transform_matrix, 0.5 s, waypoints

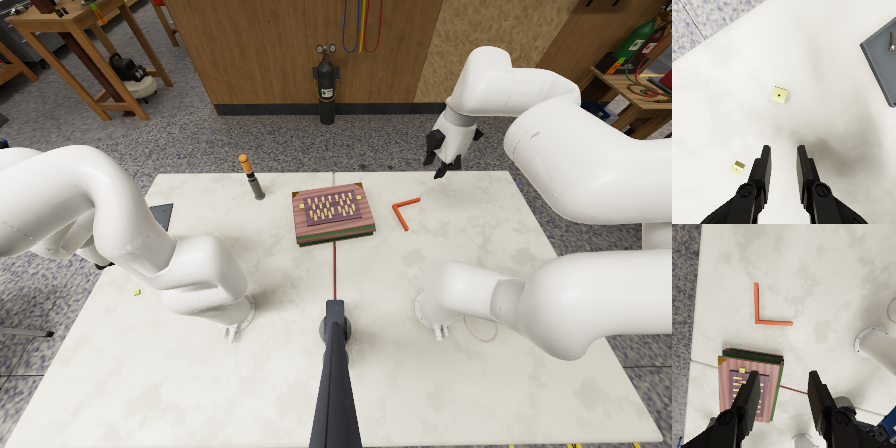R 400 -298 330, 0 1 -100, -94 -34 0, 50. L 228 715 77, 1 0 -100, 89 -45 1, 27. Camera -91 -1 794, 53 -1 -85, -1 -100 0
right matrix: 0.343 -0.939 0.002 0.400 -0.939 -0.343 0.005 -0.298 -0.004 -0.004 -1.000 0.330; gripper: 0.050
left matrix: 0.453 0.891 0.005 0.228 0.891 -0.453 -0.003 0.715 0.000 0.006 -1.000 0.077; gripper: 0.027

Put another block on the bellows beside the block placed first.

left matrix: 0.677 0.736 0.004 0.251 0.736 -0.677 -0.003 0.765 0.001 0.005 -1.000 0.053
